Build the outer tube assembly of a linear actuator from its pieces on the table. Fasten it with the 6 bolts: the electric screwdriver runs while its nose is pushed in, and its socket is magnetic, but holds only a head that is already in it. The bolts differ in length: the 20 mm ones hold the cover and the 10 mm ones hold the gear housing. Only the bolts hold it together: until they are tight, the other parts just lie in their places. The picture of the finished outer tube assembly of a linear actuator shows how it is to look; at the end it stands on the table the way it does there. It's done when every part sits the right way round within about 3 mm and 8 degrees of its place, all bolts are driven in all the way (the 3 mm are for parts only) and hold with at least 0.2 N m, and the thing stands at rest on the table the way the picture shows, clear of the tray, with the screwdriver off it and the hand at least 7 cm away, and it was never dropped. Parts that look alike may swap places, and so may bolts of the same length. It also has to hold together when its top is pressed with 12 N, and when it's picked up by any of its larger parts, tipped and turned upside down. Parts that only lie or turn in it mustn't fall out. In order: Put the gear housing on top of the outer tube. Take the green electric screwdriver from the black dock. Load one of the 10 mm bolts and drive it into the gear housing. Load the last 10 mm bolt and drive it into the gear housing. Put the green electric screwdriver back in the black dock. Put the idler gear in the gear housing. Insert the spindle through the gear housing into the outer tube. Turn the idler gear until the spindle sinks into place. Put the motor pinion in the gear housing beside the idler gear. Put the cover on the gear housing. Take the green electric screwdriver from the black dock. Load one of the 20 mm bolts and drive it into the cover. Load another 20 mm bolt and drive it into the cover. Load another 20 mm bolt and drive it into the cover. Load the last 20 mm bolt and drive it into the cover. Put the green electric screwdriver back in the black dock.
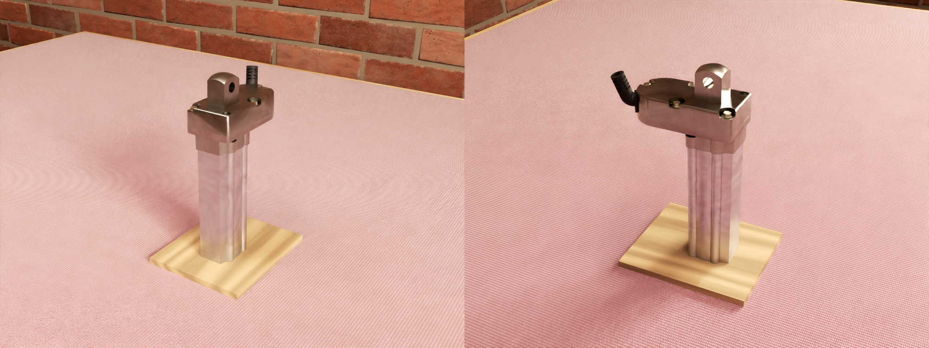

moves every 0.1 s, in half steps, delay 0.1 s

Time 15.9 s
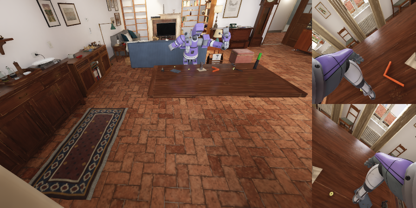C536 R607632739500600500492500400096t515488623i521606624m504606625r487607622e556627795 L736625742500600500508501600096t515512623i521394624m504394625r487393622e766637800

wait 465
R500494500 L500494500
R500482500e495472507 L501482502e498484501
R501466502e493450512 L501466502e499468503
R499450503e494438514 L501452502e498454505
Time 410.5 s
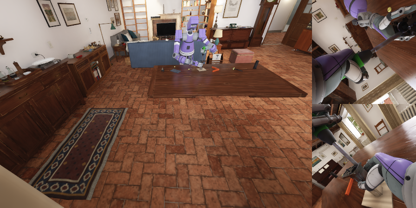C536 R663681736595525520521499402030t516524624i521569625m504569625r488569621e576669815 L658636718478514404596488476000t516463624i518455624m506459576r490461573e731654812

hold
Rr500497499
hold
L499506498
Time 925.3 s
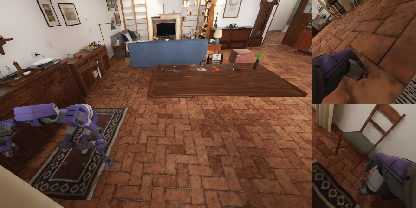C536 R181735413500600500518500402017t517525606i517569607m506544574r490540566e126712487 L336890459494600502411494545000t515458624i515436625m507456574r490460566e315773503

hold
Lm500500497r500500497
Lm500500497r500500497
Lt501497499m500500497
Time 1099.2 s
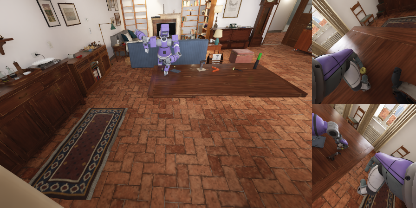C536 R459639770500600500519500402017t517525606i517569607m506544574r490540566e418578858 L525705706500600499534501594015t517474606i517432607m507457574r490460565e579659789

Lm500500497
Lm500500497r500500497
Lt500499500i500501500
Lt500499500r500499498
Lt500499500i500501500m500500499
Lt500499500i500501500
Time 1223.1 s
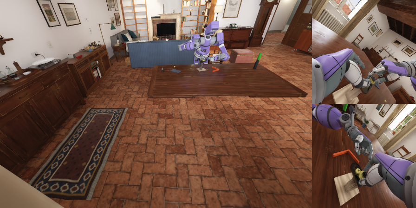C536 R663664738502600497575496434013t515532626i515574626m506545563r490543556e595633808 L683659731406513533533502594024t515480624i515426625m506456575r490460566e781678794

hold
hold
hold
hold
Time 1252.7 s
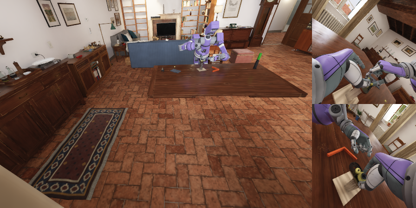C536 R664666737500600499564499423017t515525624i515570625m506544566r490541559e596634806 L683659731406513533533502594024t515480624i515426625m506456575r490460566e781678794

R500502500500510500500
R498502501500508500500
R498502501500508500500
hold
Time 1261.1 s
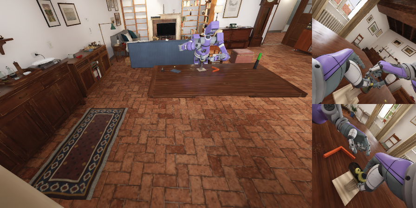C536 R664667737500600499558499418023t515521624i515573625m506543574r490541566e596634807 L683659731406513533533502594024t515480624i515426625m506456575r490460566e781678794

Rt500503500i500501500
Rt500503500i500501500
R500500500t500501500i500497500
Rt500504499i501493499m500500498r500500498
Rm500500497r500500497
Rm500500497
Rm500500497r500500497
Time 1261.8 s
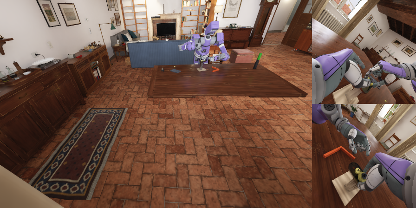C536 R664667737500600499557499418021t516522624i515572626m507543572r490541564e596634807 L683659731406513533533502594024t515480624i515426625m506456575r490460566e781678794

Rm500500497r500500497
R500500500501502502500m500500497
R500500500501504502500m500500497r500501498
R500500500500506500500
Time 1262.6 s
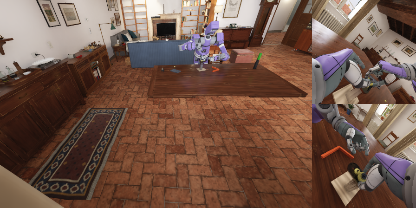C536 R664667737500600500553500415018t515524624i515570625m507544567r490542559e596634806 L683659731406513533533502594024t515480624i515426625m506456575r490460566e781678794

R501502502500508500500t500504500
R500502500500508500500
R500502500500508500500i501495499
R500502500500508500500t502504499
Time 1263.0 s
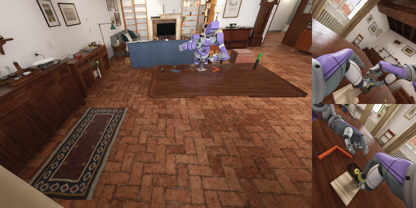C536 R664667737500600499547500412018t514524624i515570625m507544567r490542559e596634806 L683659731406513533533502594024t515480624i515426625m506456575r490460566e781678794

R500502500500508500500
R501502502500508500500
R501502502500508500500
R500502500500508500500
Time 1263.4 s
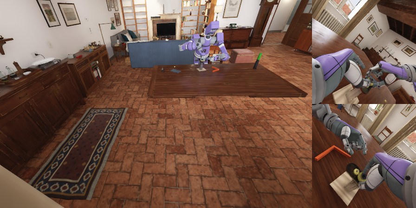C536 R664667737500600500542500409017t515525624i516570625m507544567r490542559e597634806 L683659731406513533533502594024t515480624i515426625m506456575r490460566e781678794

R500502500500508500500
R500500500500506500500
hold
Rt501501500i500498500
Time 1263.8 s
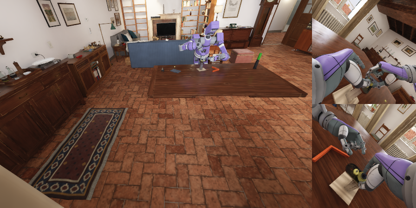C536 R664667737500600500536500407017t515525624i516569625m507544567r490542559e597634805 L683659731406513533533502594024t515480624i515426625m506456575r490460566e781678794

Rt500499500i500501500
hold
Rt500498500i500502500
Rt500498500i500503500
Rt500497500i500503500
Rt500496500i500503500m500499503r500499503
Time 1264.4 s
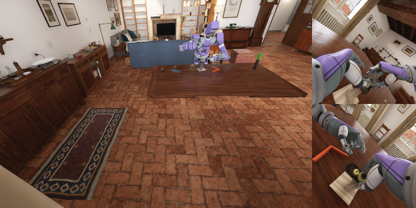C536 R664667737500600500536500407020t514523624i515572625m507544567r490542559e597634805 L683659731406513533533502594024t515480624i515426625m506456575r490460566e781678794

Ri500502500m500499505r500499505
Rt501497500i500502500m500500505r500499505
Rt501498501m500500504r500499504
Rm500500503
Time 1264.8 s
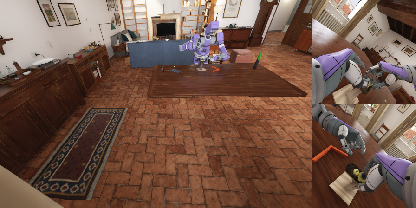C536 R664667737500600500536500407025t514519624i515575625m507544571r490541564e597634805 L683659731406513533533502594024t515480624i515426625m506456575r490460566e781678794

hold
hold
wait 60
R500486500
R500466500
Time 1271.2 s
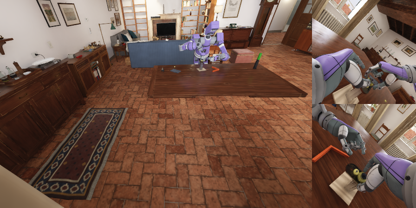C536 R664667737500600500536500407027t515517625i515576625m507544574r490540566e597634805 L683659731406513533533502594024t515480624i515426625m506456575r490460566e781678794

R500444500e502472490
R502430499
R502432499
R501446502
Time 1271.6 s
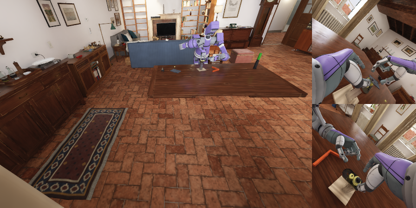C536 R664654737500600499536499407027t515518625i515576625m507544574r490540566e597630803 L683659731406513533533502594024t515480624i515426625m506456575r490460566e781678793

R500472500
R500490500
hold
hold
hold
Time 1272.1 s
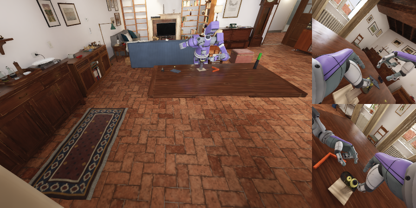C536 R664649737500600500536500407027t515518625i515576625m507544574r490540566e598627802 L683659731406513533533502594024t515480624i515426625m506456575r490460566e781678793

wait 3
Ri500501501
Rt500497500i500505501
Rt500488501i499514501
Rt500478500i500522499
Rt500475498i500524497
Rt500481497
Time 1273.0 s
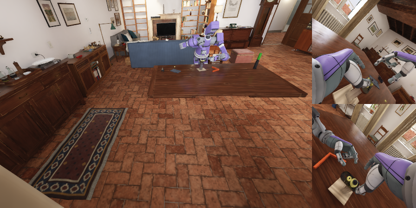C536 R664649737500600500536500407052t515502625i515594626m507544574r490540566e598627802 L683659731406513533533502594024t515480624i515426625m506456575r490460566e781678793

Rt500490498
Ri500502500
hold
hold
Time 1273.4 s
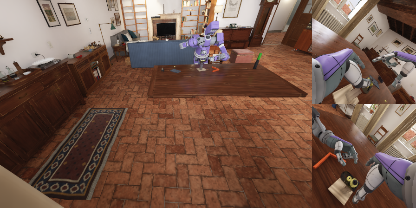C536 R664649737500600500536500407072t515488623i515606623m507544574r490540566e598627802 L683659731406513533533502594024t515480624i515426625m506456575r490460566e781678793

hold
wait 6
R504506500500504500500t500510502i500495502
R512520501500514500500t500516502i500489502
R517532503500520500500t500515499i500489501
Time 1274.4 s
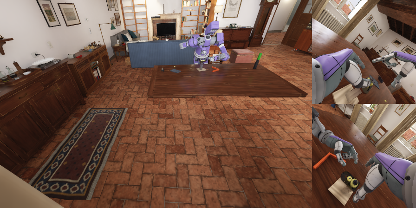C536 R665650737500600500534500406065t515493624i515603625m507544574r490540566e598627802 L683659731406513533533502594024t515480624i515426625m506456575r490460566e781678793

R520536504499522498500t500510495i500488498
R520538504497522499500t500508489i500490491
R518540505498520501500t501511484i501488484
R513540503500514500500t501510487i501489485
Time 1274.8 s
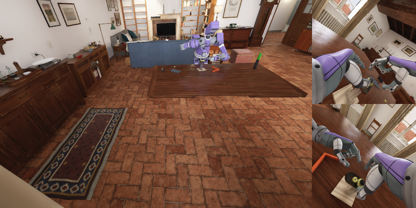C536 R669658738500600499518499402040t515509617i515585620m507544574r490540566e600630800 L683659731406513533533502594024t515480624i515426625m506456575r490460566e781678793

R507538501t501512492i501490491e504510498
R502528499500502500500t501510497i501489497
R500512500t501506499i501494499
R500504500t500501500i501495500
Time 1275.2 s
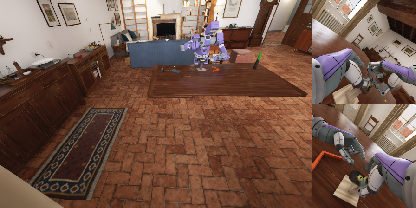C536 R670665738500600499513499401020t517523607i517571608m507544574r490540566e601633799 L683659731406513533533502594024t515480624i515426625m506456575r490460566e781678793

Ri500497500
Rt499500500
Rt500503500
Rt500503499i500496499
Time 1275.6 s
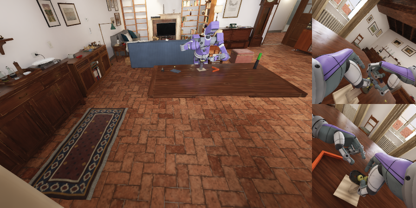C536 R670665738500600499514499401017t516523607i517568608m507544574r490540566e601633799 L683659731406513533533502594024t515480624i515426625m506456575r490460566e781678793

Rt501507497i501493497m500500497r500501498
Rt501501500i500501500m500500501r500500501
Rm500500501r500500501
hold
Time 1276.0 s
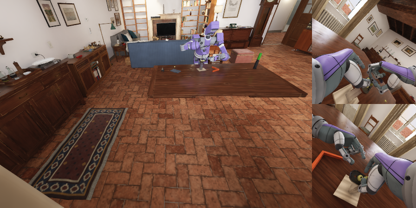C536 R670665738500600499514499401011t517528606i518565607m507543573r490540565e601633799 L683659731406513533533502594024t515480624i515426625m506456575r490460566e781678793

hold
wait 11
R500504500
R498512501
R498522501
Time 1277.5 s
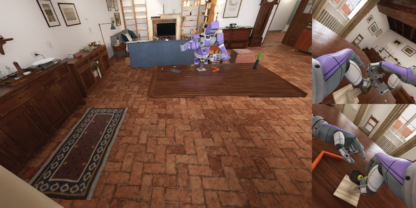C536 R670665738500600499514499401014t518526607i517568608m507543574r490540566e601633799 L683659731406513533533502594024t515480624i515426625m506456575r490460566e781678793

R500524500
R500522500
R500516500
R500510500
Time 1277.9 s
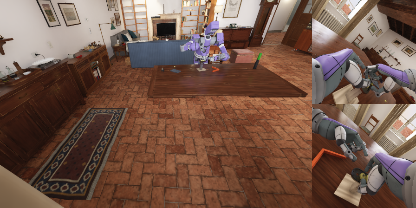C536 R670669738500600499514499401014t518526607i517568608m507543574r490540566e601635800 L683659731406513533533502594024t515480624i515426625m506456575r490460566e781678793

hold
Rt500501500i500499500
Rt500505500i501495500
hold
Ri501495500
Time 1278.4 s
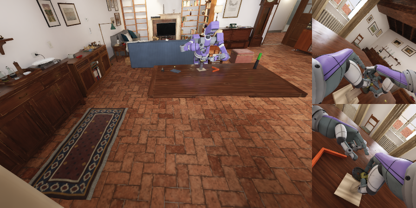C536 R670670738500600499514499401012t518527607i517566608m507543574r490540566e601636800 L683659731406513533533502594024t515480624i515426625m506456575r490460566e781678793

Rt500502500i500495500
Ri499500500
Rt500499500i500499500
Rt500500499i500497499m500500499r500500499
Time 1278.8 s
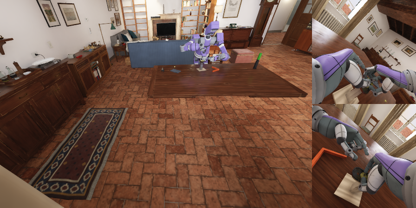C536 R670670738500600498514498401007t517531607i518562608m507543574r490540566e601636800 L683659731406513533533502594024t515480624i515426625m506456575r490460566e781678793

Ri501496498m500500497r500500497
Rt500502498i501495498
Rm500500497r500500497
Rt500502499m500500497r500500497
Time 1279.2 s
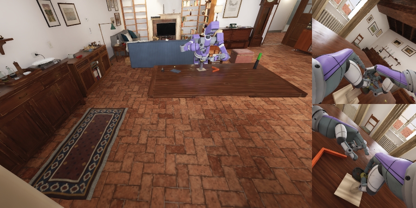C536 R670671738500600499514499401007t517531606i518562607m507544572r490540563e601636800 L683659731406513533533502594024t515480624i515426625m506456575r490460566e781678793

Rm500500497
Rm500500497r500501498
Rm500500497r500501498
hold
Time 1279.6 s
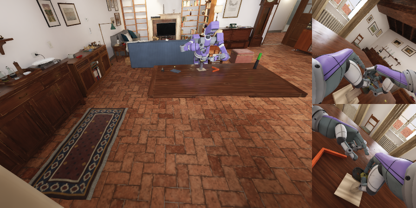C536 R670670738500600499514499401006t517531606i518562608m507544568r490540561e601636800 L683659731406513533533502594024t515480624i515426625m506456575r490460566e781678793

Rr500501499
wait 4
Rt500503499i500497499m500500501r500500501
Rt500499500i500503500m500500502r500500502
Rt500497500i500505500m500500503
Rt501497500m500500503r500499503
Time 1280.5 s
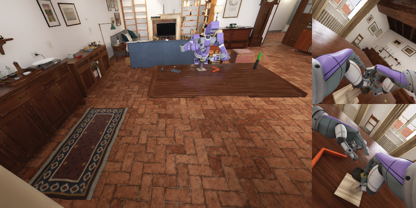C536 R670670738500600499514499401006t517532606i518562608m507544567r490542559e601636800 L683659731406513533533502594024t515480624i515426625m506456575r490460566e781678793

Rm500500503
R500500500i499501500r500500502
Rt501500500m500500502r500500502
Rt501502500i500498500
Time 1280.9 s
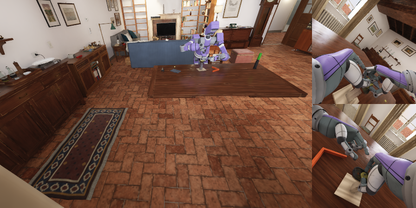C536 R670671738500600499514499401011t518529606i517567608m507543571r490541563e601636800 L683659731406513533533502594024t515480624i515426625m506456575r490460566e781678793

Rt501504499i501495499
Rt500506499i501492499m500500501r500500501
Rt499505499i501493499
Rt498504499
